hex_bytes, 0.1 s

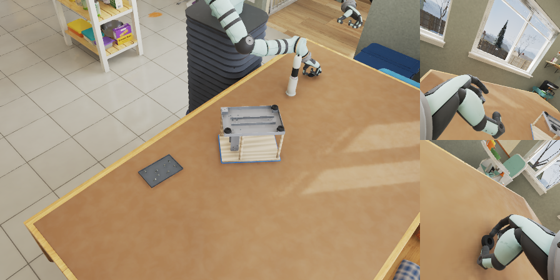R 523 1133 1551, 0 100 0, 99 0 -16, 14, tips 14 21 91, 15 57 91, 5 37 53. L 601 814 1479, -60 34 -72, -77 0 64, 29, tips 13 -11 91, 13 -67 91, 5 -37 62. Base. Camera 1892, 1 72 69, 100 -1 0

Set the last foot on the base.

7FF7FF7D2800800800FFF80080080080080080080080380C800800800800800800A5F800800800800800800800800800800800800
